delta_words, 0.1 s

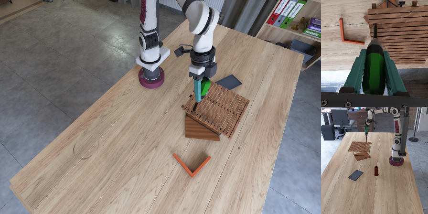R 152 422 296, 20 96 -20, 71 0 71, 31. Camera 725, 0 87 50, 100 0 0

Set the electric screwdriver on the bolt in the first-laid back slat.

R right 1 down 5 tipaway 0 close 10
